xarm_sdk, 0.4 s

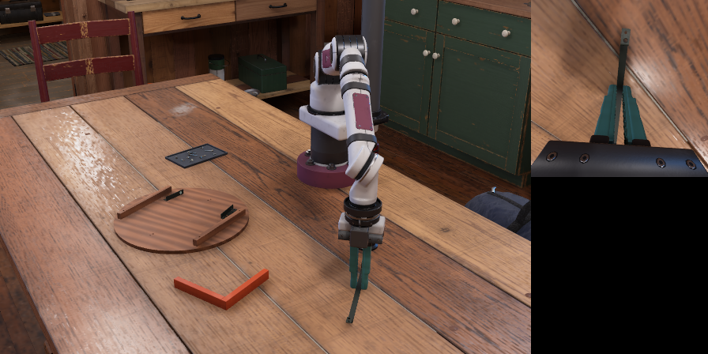R 253 460 772, 0 0 -100, -70 71 0, 9. Camera 964 1347 1509, -45 -79 -41, -86 50 -2
arm.set_servo_cartesian([253.2, 459.7, 772.0, -180.0, -0.1, -135.2])
arm.set_gripper_position(93)

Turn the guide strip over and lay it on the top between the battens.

arm.set_servo_cartesian([250.7, 458.9, 798.4, -181.8, -1.0, -135.9])
arm.set_gripper_position(1)
